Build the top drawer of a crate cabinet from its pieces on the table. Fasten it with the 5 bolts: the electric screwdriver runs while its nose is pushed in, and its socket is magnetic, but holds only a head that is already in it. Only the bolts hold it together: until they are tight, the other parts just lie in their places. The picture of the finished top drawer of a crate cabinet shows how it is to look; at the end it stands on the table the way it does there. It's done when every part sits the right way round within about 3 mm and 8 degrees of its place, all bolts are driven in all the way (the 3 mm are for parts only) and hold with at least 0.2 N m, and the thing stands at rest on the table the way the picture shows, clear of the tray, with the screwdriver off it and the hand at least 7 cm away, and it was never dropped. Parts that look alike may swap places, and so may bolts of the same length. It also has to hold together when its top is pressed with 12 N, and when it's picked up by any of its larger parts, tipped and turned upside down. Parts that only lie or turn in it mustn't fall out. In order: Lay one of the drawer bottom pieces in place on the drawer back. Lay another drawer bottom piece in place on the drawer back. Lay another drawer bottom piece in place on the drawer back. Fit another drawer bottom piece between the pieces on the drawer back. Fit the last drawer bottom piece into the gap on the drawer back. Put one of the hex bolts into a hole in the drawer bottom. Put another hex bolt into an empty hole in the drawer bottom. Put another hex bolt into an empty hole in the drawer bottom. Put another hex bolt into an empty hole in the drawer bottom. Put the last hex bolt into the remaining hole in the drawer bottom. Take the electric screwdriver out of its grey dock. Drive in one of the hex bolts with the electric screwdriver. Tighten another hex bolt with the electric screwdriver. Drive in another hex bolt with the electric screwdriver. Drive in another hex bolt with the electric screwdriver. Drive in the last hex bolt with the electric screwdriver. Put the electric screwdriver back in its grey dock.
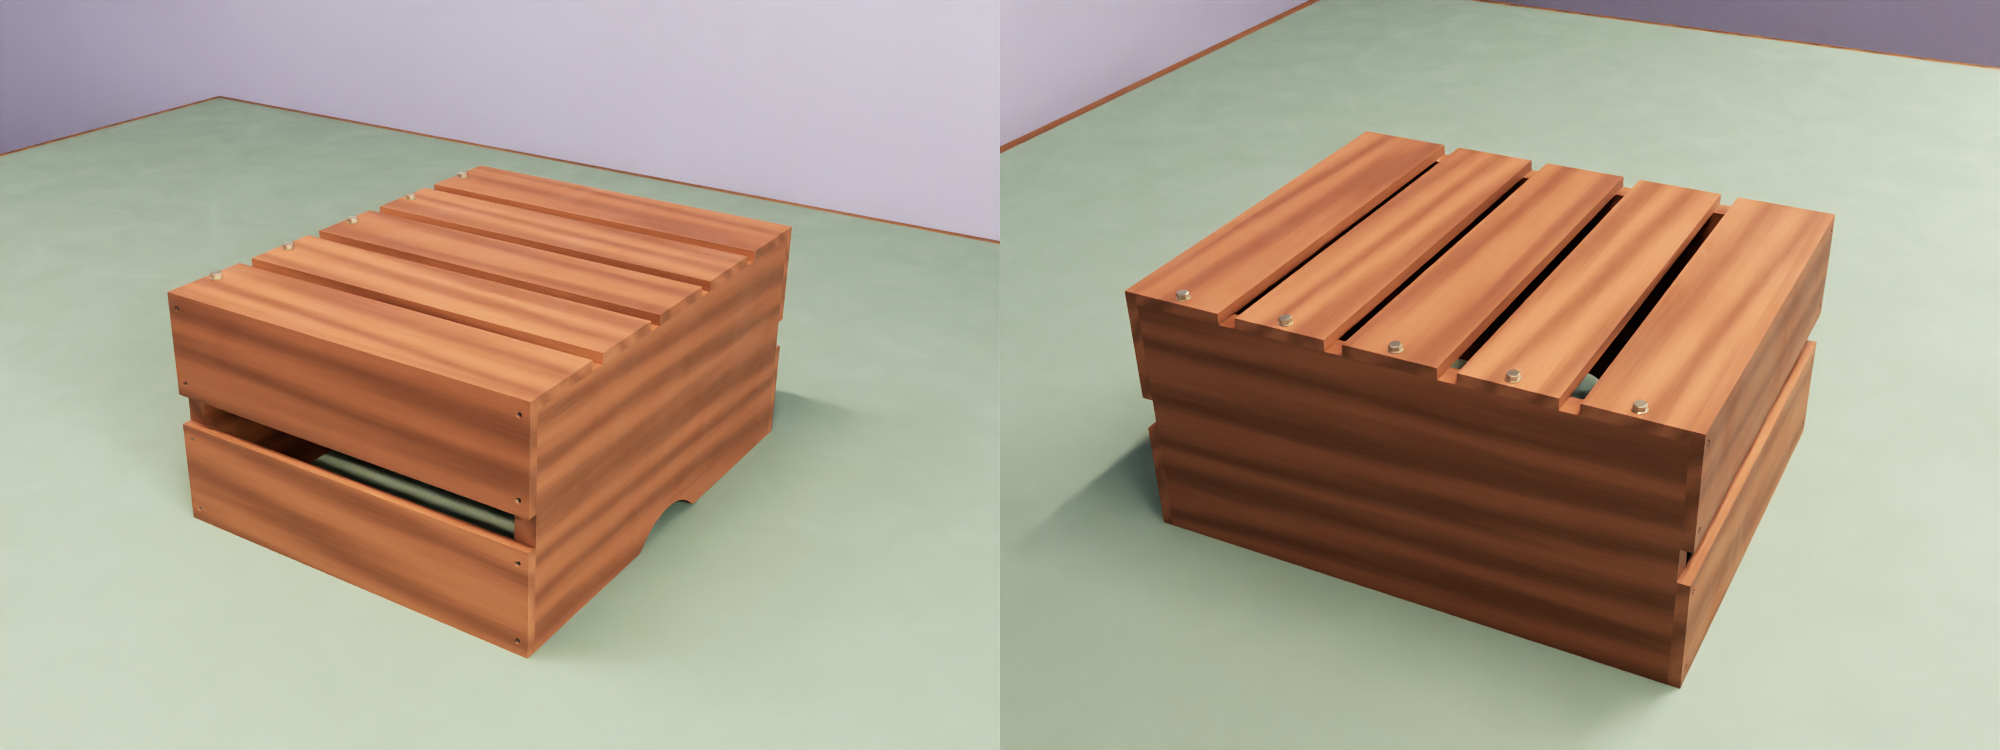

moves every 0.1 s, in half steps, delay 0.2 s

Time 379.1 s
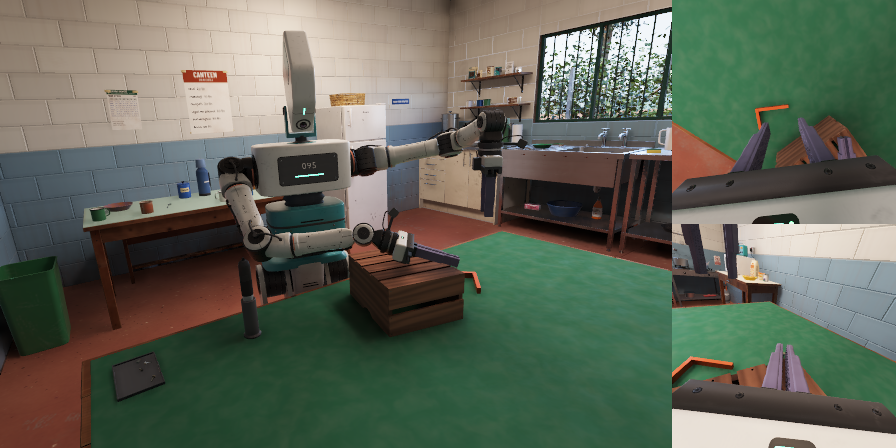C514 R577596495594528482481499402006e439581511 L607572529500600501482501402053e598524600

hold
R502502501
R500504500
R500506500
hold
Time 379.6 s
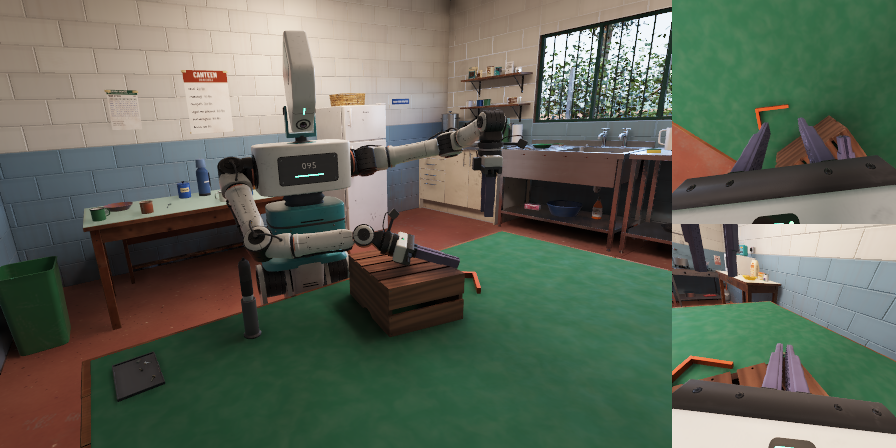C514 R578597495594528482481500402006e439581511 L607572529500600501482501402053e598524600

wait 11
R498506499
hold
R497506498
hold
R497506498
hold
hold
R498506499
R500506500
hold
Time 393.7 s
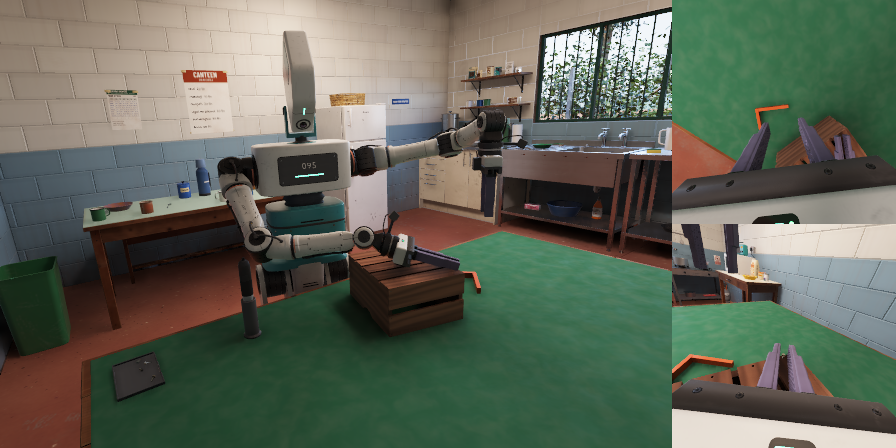C514 R578598495594528482481499402014e439582512 L607572529500600501482501402053e598524600

hold
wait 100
R498494499
R500472497
R499446494502500501504e501470478
R498422483505502504500
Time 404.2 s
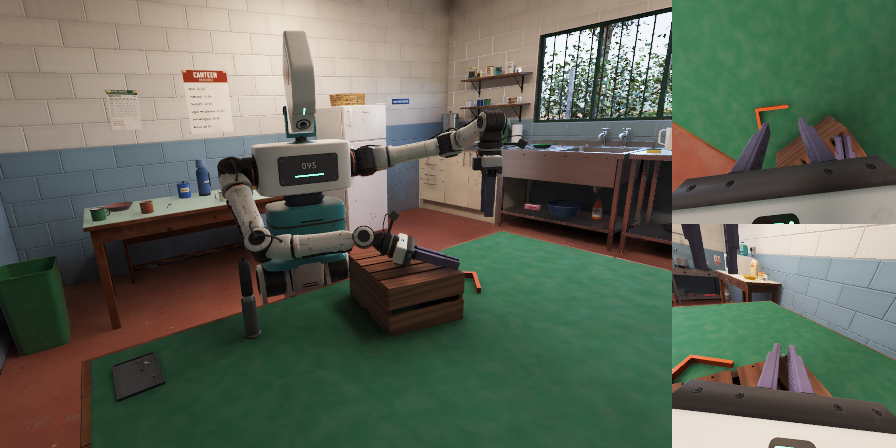C514 R578597495594528482481499402014e439582512 L607572529500600501482501402053e598524600

R494410471510502507500
R488406466513502510500e500418453
R478406463514504511500
R463412462516504512500
R453418462517504510500
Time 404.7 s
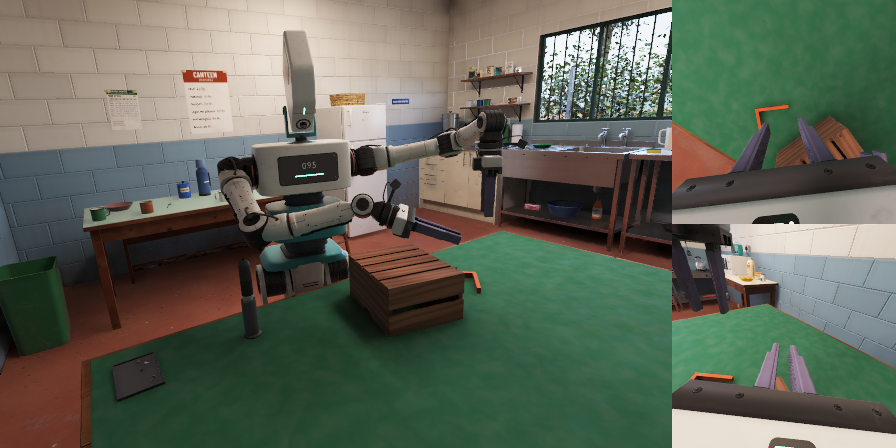C514 R575575488592534482479506402018e439567502 L607572529500600501482501402053e598524600

R441428458516506512500
R430438460518506513500
R422444461518506513500
R416450459518508513505
R410458460518508513500
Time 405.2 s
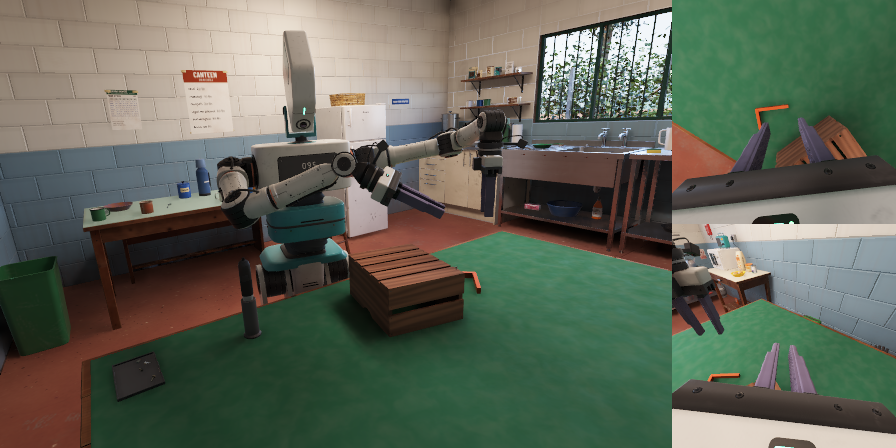C514 R560554477587547484473519406018e432551494 L607572529499600501482501402053e598524600

R406466462518508516500
R403474463518508516500
R402478464516510515503
R399484465516510515500
R399490465516510515500
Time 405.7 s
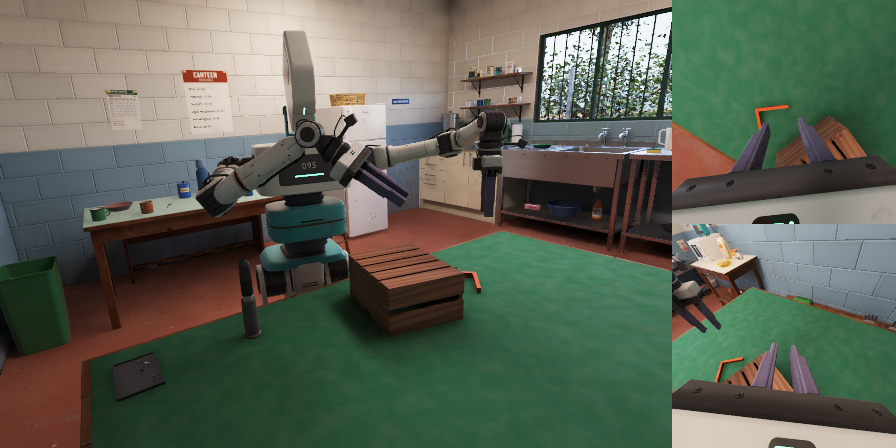C514 R534544467579560487462530412023e419541489 L607572529499600501482501402053e598524600

R398494466515510514500
R397498468515510514500
R394502471515510516500
R396504472515510516500
R396506475514512515500
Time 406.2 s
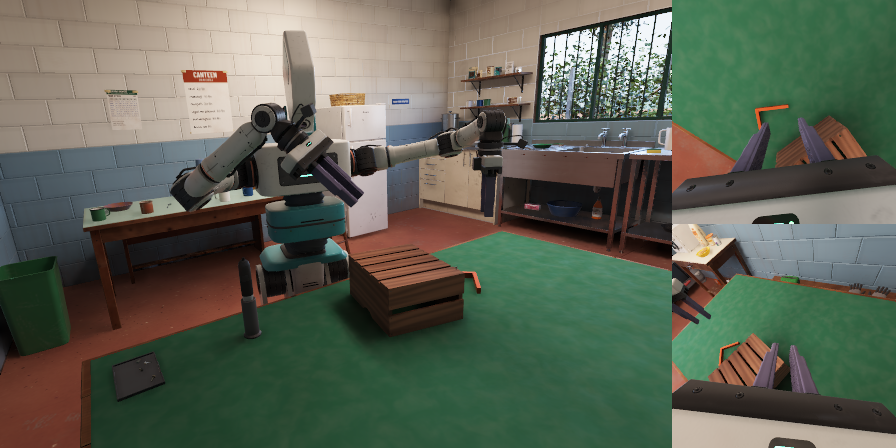C514 R506541458569571489450536421021e404536489 L607572529499600501482501402053e598524600

R395510477512512514503
R392514477512512514500
R392516477514512515504
R394520478514510515500
R394524478511512516500
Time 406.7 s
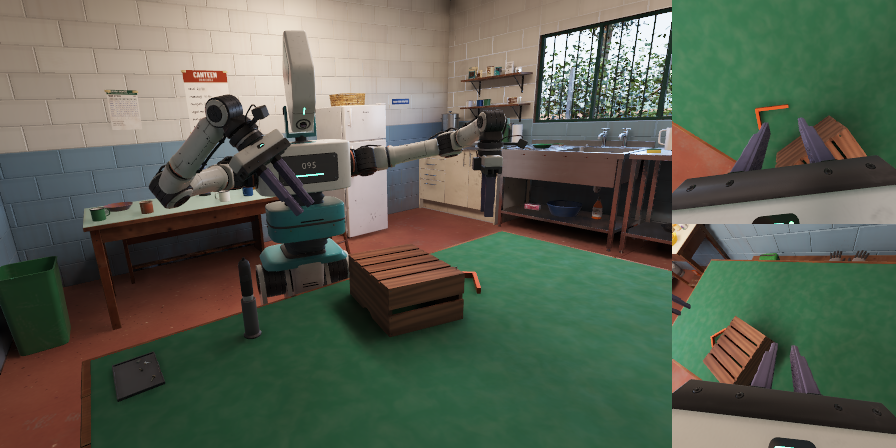C514 R477544452558581491437538432025e390534491 L607572529499600501482501402053e598524600

R393528480511512516500
R394530481511512516500
R396534482511512516500
R398538483511514516500
R399542485509514514500
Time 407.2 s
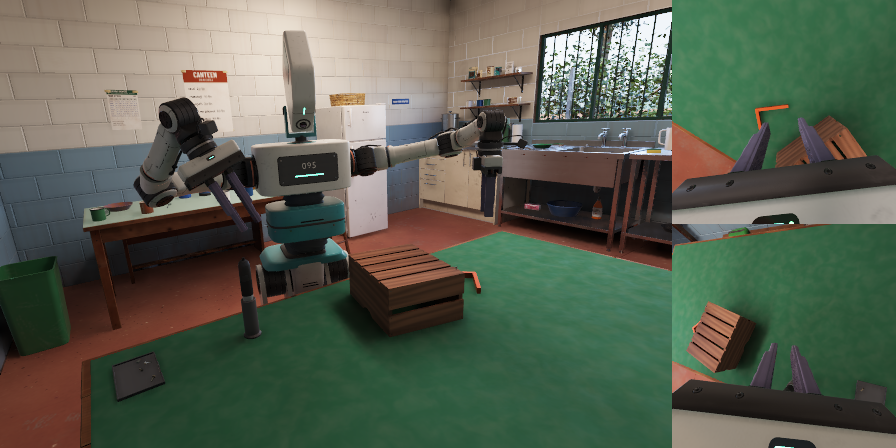C514 R448551446546589495425535444025e378534495 L607572529499600501482501402053e598524600

R400544487509512514500
R400546490508512516500
R403550490508514516500
R403554493508514516500
R405558494506514515500
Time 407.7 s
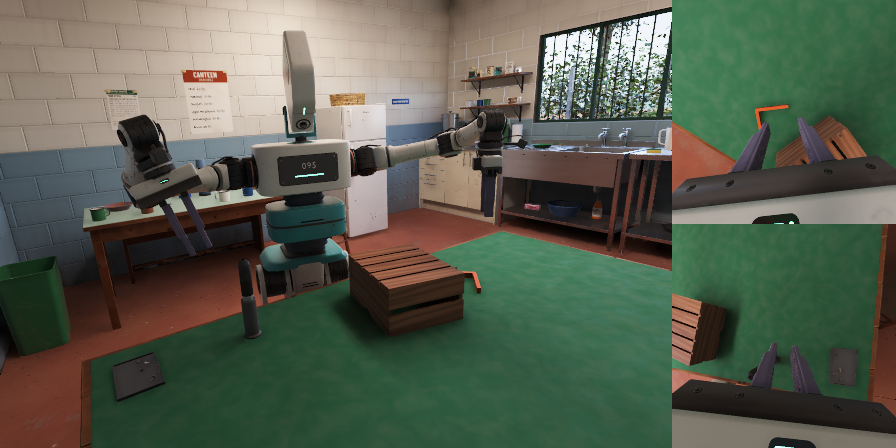C514 R420563442533594498415529457025e367535500 L607572528499600501482501402053e598524600

R408560496506514515500
R411566499506514515500
R418570503506512515500
R421576506505512514500
R427580508504514515500
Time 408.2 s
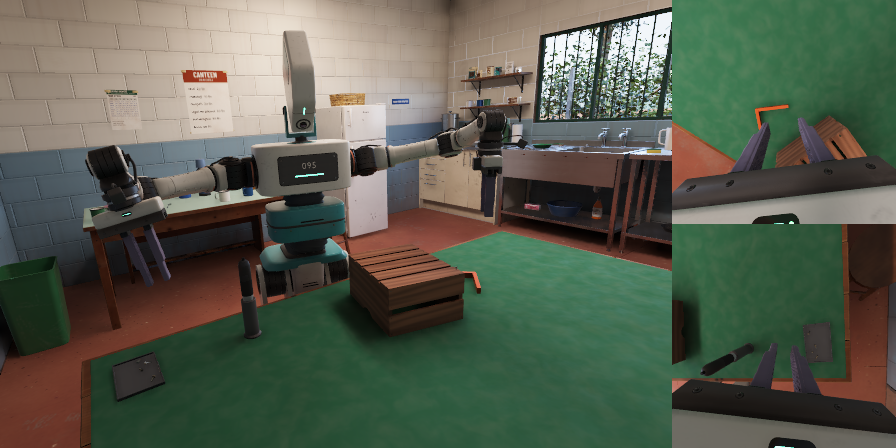C514 R395580441520598501407519470025e359539506 L607572529499600501482501402053e598524600

R431582508504514515500
R438586513503512512500
R445590516503512512500
R457594520503510512500
R468596523502510511500
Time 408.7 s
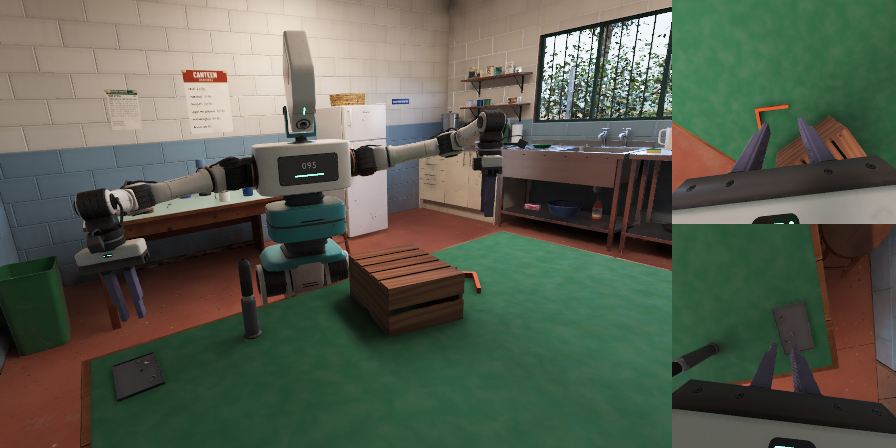C514 R376602444508600504402508482025e353543513 L607572528499600501482501402053e598524600

R477594520501508508500
R485586516501504506500
R494564508500502503500
R499540502
R500518500
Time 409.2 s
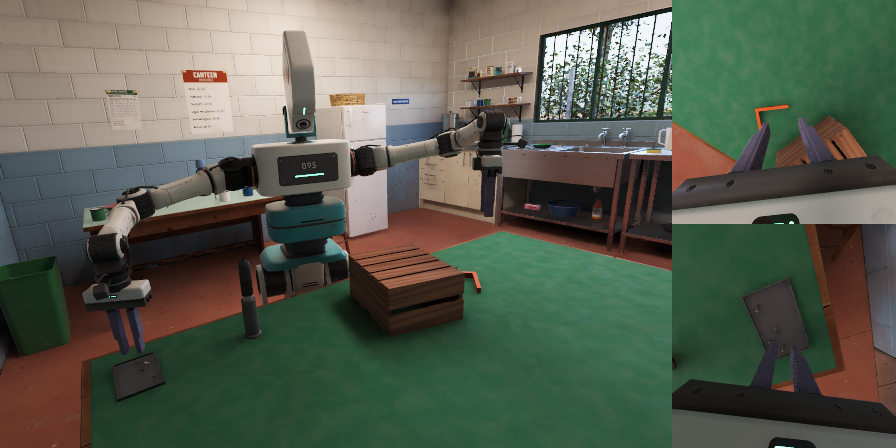C514 R369627449500600506401500489025e350549517 L607572528500600501482501402053e598524600

hold
hold
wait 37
R500500500500500500495
R501502498500502500500
R501506498500506500487
